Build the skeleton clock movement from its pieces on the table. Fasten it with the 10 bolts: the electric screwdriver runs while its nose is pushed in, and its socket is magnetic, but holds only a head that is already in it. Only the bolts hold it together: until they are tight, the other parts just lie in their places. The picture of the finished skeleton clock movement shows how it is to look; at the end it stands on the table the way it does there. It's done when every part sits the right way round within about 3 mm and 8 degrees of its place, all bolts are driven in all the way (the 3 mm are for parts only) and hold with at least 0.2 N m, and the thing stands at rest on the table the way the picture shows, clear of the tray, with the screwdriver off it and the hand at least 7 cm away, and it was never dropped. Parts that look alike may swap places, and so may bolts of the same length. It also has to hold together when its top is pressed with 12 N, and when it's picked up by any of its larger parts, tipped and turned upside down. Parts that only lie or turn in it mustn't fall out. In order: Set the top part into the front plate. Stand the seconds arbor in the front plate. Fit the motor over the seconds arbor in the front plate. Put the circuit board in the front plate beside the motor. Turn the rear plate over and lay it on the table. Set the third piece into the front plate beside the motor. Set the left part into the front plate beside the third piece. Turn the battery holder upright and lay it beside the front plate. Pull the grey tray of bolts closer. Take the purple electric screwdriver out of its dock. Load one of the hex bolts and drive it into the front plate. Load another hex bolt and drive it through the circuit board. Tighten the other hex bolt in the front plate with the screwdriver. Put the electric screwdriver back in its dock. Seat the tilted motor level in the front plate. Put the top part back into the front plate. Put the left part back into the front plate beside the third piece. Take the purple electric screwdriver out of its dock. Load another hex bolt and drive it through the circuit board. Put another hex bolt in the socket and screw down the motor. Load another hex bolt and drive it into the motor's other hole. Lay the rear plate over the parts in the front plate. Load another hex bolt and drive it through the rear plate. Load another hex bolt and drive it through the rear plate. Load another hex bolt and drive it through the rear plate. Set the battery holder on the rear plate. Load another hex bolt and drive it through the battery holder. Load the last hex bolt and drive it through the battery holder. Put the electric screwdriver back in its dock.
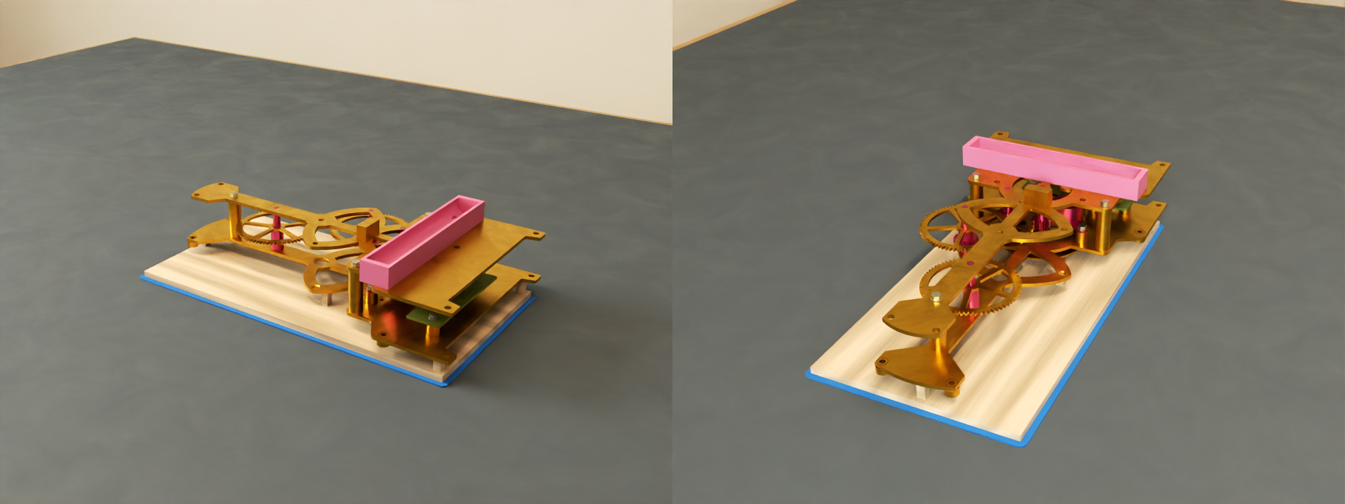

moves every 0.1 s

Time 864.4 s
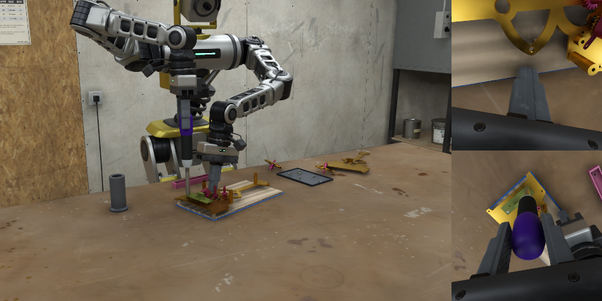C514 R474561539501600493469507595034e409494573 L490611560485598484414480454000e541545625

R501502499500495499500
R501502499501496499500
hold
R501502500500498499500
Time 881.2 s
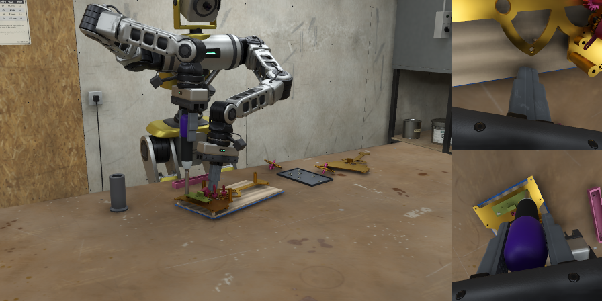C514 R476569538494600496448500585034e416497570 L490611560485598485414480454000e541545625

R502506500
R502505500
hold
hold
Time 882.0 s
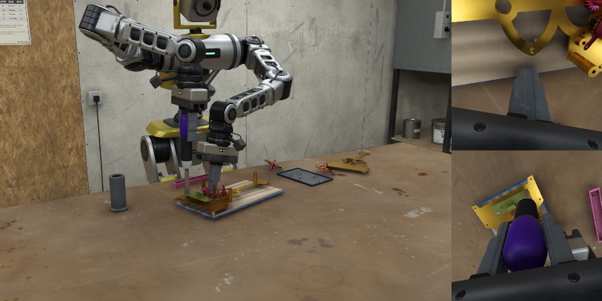C514 R476569538494600496448500585034e416497570 L490611560485598485414480454000e541545625

hold
hold
hold
hold
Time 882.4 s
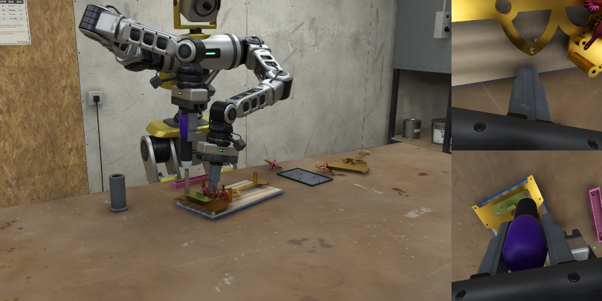C514 R476569539494600496448500585034e416497570 L490611560485598485414480454000e541545625

hold
hold
hold
R502505499
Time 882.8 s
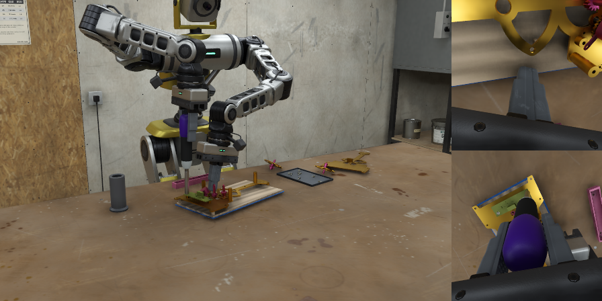C514 R476569539494600496449500586034e416497570 L490611560485598485414480454000e541545625

R502505499
R502504499
hold
hold
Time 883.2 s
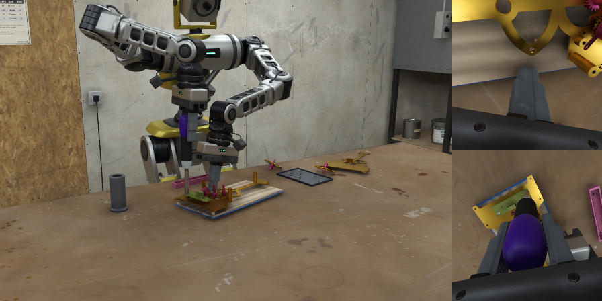C514 R476569539494600497449500586034e416497570 L490611560485598485414480454000e541545625

hold
hold
hold
hold
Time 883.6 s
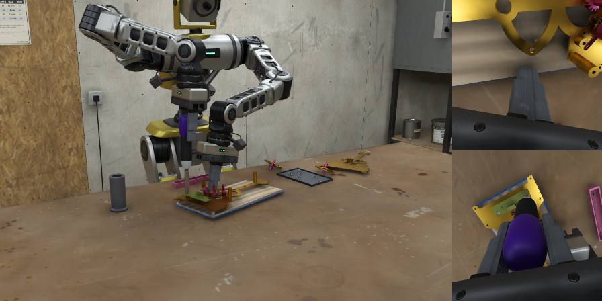C514 R476569539494600496449500586033e416497570 L490611560485598485414480454000e541545625

hold
hold
hold
hold
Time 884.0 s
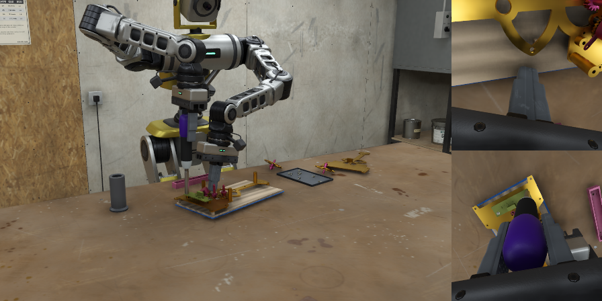C514 R476569538494600497449500586033e416497570 L490611560485598485414480454000e541545625

hold
hold
hold
hold
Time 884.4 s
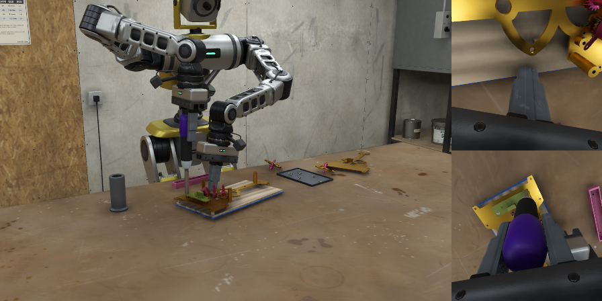C514 R476569538494600497449500586034e416497570 L490611560485598485414480454000e541545625

hold
hold
hold
hold
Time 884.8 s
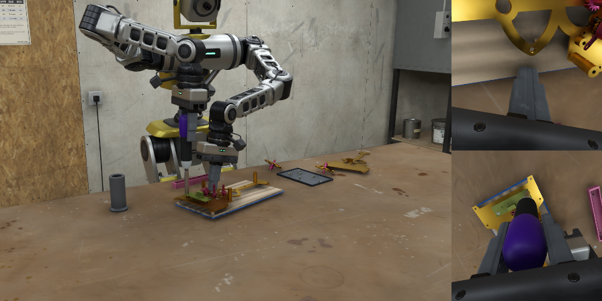C514 R476569538494600497449500586034e416497570 L490611560485598485414480454000e541545625

hold
hold
hold
hold
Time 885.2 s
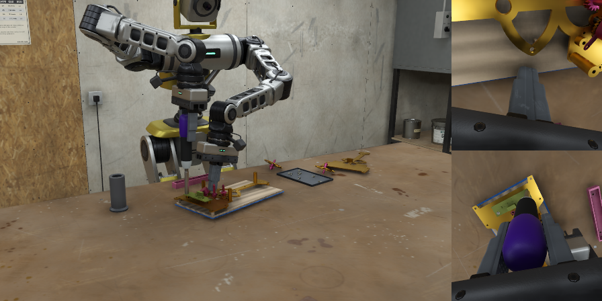C514 R476569539494600497449500586033e416497570 L490611560485598485414480454000e541545625

hold
R502506499
R502503499
R502499499499500499500
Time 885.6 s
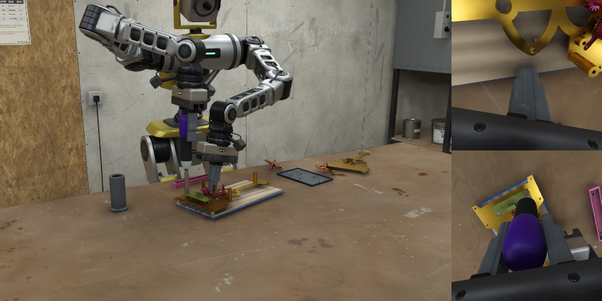C514 R476569539494600497449500586034e416497570 L490611560485598485414480454000e541545625

R501497499500500499500
R501499500
R501500500
R501500498501500500500
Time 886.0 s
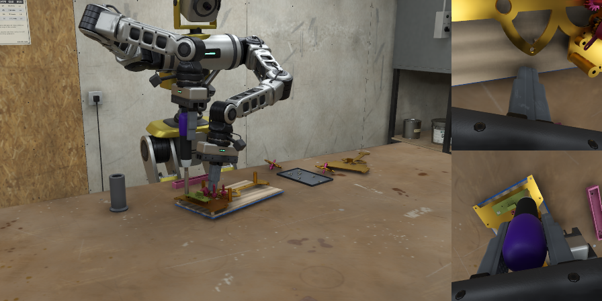C514 R476568538494600497449500586034e415497571 L490611560485598485414480454000e541545625

R501500497
R500499497501500499500
R500499498501500499500
R501499497
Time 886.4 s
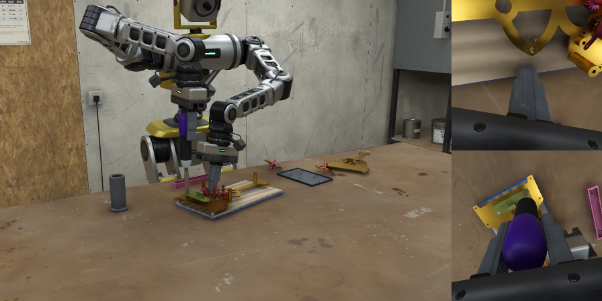C514 R476568538494600499449498586034e416497570 L490611560485598485414480454000e541545625

R501499498501500499500
R500499498
hold
hold
